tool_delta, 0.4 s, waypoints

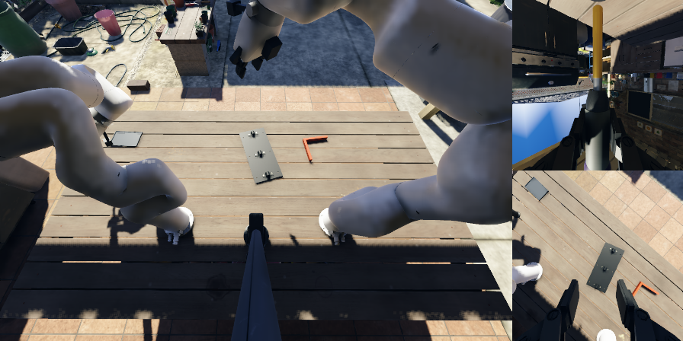R -19 312 492, -28 92 27, 75 3 66, 52. L -683 536 373, -72 26 -64, 67 0 -75, 29. Camera 788, 0 89 46, 100 0 0

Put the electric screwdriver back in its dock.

L499500500500500500471
